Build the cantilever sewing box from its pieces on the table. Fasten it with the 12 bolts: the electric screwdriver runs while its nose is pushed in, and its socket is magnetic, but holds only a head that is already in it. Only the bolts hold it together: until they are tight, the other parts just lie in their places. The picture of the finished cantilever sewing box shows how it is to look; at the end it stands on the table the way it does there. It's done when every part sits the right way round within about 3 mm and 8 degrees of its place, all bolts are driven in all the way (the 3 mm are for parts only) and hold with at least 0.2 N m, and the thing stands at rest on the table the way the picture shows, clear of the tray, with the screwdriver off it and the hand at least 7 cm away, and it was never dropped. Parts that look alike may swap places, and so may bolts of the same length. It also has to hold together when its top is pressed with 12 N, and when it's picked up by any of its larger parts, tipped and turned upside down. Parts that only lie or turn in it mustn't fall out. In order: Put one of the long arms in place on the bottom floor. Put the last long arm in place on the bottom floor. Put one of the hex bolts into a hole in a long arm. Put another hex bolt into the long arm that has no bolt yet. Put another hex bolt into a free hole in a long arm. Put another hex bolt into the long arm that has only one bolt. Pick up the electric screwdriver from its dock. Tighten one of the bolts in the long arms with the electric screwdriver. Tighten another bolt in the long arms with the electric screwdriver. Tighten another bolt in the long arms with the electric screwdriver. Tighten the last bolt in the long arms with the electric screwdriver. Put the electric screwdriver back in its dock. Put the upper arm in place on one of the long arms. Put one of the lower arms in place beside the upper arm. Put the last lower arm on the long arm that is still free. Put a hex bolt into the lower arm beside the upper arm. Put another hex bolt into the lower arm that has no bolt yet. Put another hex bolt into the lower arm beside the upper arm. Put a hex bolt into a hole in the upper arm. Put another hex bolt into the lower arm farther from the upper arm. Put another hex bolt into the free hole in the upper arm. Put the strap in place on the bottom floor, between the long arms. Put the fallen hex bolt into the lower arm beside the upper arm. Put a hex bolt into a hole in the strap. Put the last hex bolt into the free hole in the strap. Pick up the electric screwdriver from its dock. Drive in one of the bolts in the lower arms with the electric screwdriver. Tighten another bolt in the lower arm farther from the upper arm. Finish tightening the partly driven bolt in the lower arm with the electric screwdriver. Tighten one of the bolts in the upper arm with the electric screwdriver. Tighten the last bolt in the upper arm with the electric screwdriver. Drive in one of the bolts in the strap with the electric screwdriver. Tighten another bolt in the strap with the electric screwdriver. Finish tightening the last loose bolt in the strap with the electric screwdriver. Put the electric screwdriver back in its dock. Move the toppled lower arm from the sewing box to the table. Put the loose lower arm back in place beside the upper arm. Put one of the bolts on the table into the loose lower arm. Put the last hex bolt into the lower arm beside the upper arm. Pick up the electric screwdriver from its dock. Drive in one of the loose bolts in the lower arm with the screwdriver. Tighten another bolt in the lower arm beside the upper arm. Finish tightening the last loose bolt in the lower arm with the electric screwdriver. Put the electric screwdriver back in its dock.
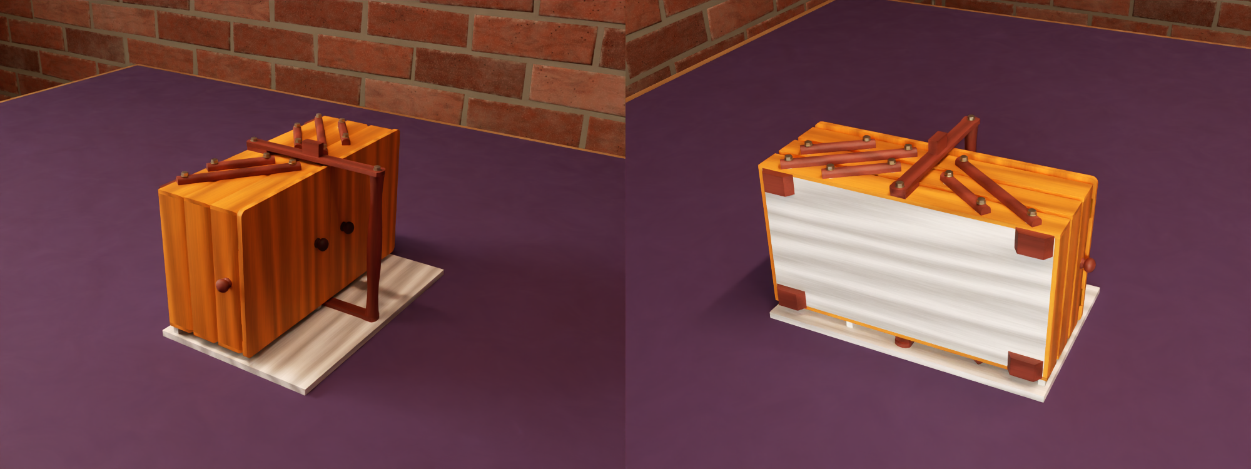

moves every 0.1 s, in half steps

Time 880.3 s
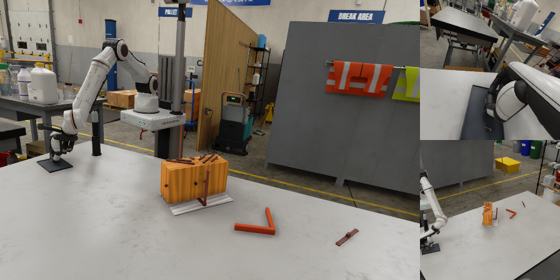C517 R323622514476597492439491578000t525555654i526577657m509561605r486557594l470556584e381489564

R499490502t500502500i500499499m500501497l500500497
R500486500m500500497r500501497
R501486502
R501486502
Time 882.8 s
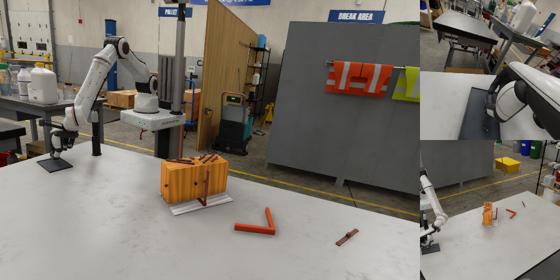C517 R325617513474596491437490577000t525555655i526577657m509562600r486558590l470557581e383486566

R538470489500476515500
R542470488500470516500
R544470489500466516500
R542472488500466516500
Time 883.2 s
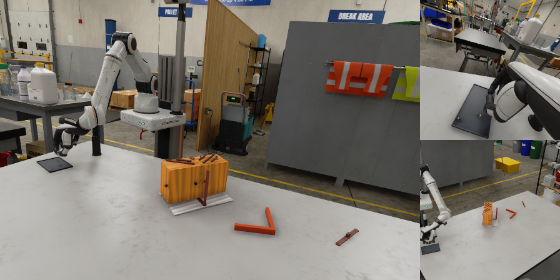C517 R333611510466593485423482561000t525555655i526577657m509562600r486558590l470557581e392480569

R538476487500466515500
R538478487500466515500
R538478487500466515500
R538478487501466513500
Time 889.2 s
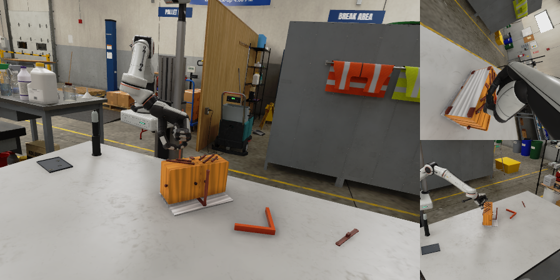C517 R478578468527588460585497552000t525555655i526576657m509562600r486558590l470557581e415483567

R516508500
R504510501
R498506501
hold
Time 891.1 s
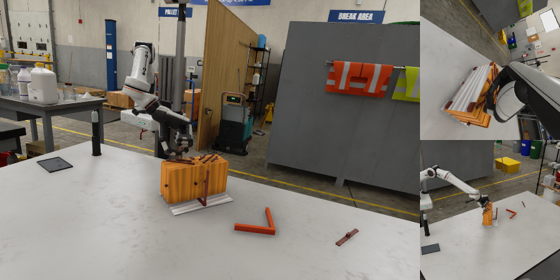C517 R479582463525588460585500553000t525555655i526576657m509562600r486558590l470557581e416489563

R499504498
hold
hold
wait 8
R499498502
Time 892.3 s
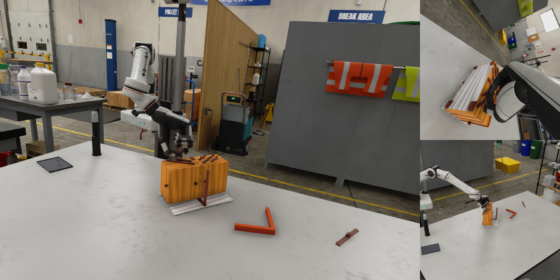C517 R479582463525588460585500553000t525555655i526576657m509562600r486558590l470557581e416490563

R499500502
R501502502
R501502502
R501500502498500501500
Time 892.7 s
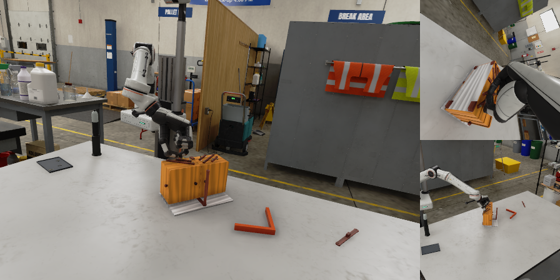C517 R479583462525588460585500553000t525555655i526576657m509562600r486558590l470557581e417491562

hold
hold
R499498502499500498500
R499498502497500497500
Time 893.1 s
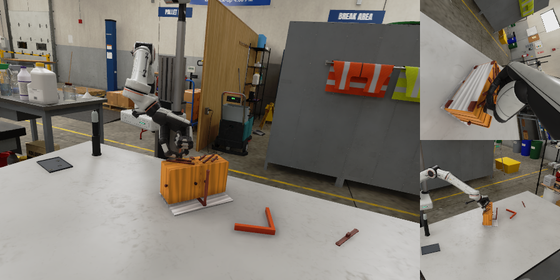C517 R479583462525587458585500553000t525555655i526576657m509562600r486558590l470557581e417490563

R497498503493500496500
R497496505489500493500
R497496505487500493500
R498498506487500493500
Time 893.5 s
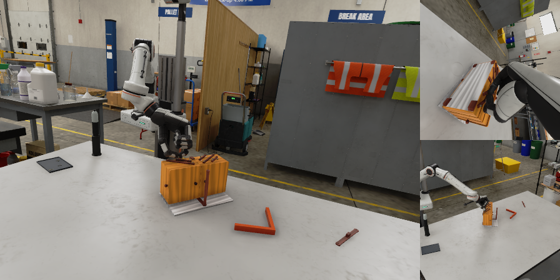C517 R479583462529582452585501553000t525555655i526576657m509562600r486558590l470557581e415486565

R498498506487500493500
R497498505487500493500
R497496503487500493500
R498498506487500493500
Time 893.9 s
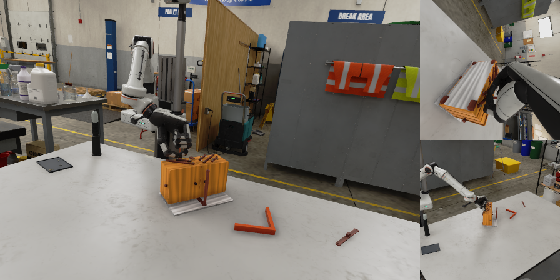C517 R479582462534576444585501552000t525555655i526576657m509562600r486558590l470557581e414483567

R498498506487500493500
R498498506487500493500
R498500506488500491500
R497500505488500491500
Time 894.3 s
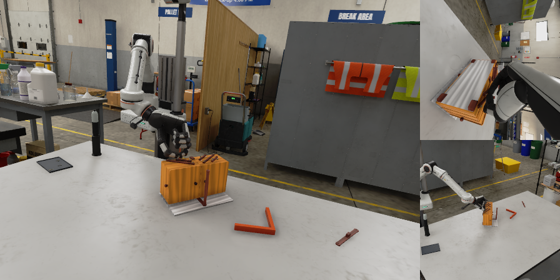C517 R479582463538568437585500552000t525555655i526576657m509562600r486558590l470557581e413480569

R497498505487500493500
R498498506487500493500
R498500506487500493500
R497500505487500493500
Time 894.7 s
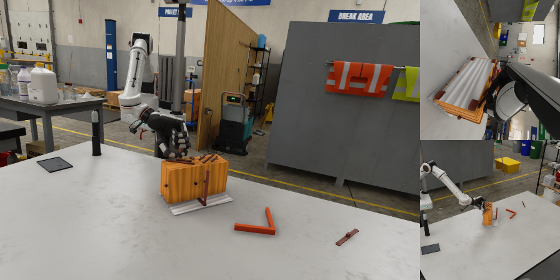C517 R479582463541560432585500552000t525555655i526576657m509562600r486558590l470557581e412479569

R497500505486500492500
R497500505487500493500
R497500505493500494500
hold
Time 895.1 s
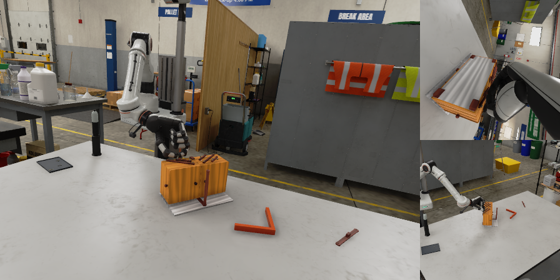C517 R478582463544552427586500552000t525555655i526576657m509562600r486558590l470557581e411479569

hold
hold
hold
hold
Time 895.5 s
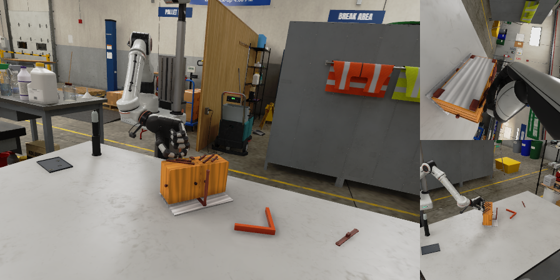C517 R478582463544552427586500552000t525555655i526576657m509562600r486558590l470557581e411479569

R499498504493498496500
R499502504486498492500
R498504506487500493500
R498502508491500496500
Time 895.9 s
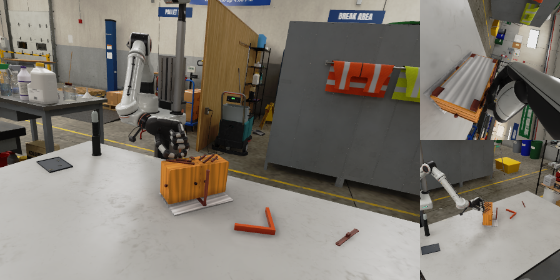C517 R478583464547545424585500552000t525555655i526576657m509562600r486558590l470557581e410479569

hold
hold
hold
hold
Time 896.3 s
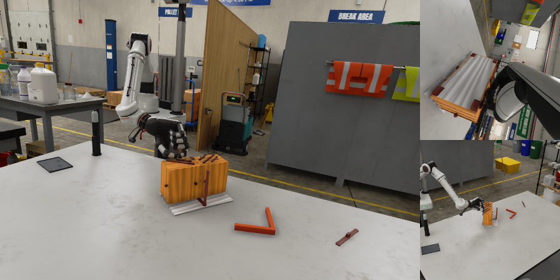C517 R478583464547543423585501552000t525555655i526576657m509562600r486558590l470557581e410479569

hold
R499498504
hold
hold
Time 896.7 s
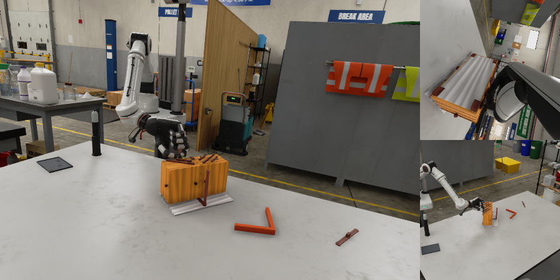C517 R478583464547543423585501552000t525555655i526576657m509562600r486558590l470557581e410479569

R499498504
hold
R497498503
hold
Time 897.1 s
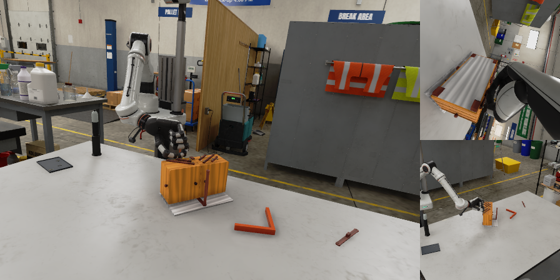C517 R478583464547543423585501552000t524555654i526576657m509562600r486558590l470557581e410479569

hold
hold
hold
hold
